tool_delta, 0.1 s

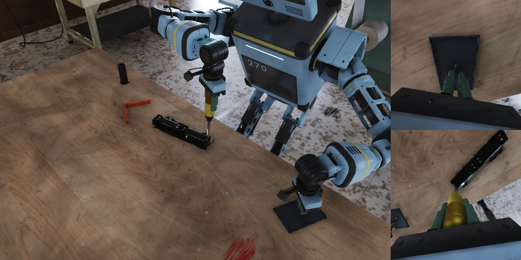R 60 661 841, -1 100 0, -44 0 90, 35. L 360 850 527, 14 99 2, -11 -1 99, 10. Base. Camera 879, 0 68 73, 100 -1 0

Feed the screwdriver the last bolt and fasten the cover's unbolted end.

R502500500500500500491 L500500500500500500501 B500500500
